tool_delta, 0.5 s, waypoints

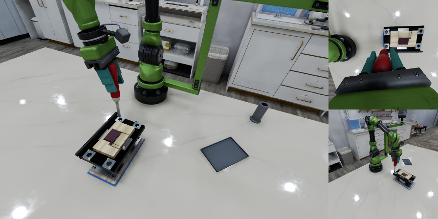R -131 271 408, 24 97 -5, -22 0 -97, 38. Camera 500, 4 67 74, 100 -6 0

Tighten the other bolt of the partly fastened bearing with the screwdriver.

R504501489500500500462
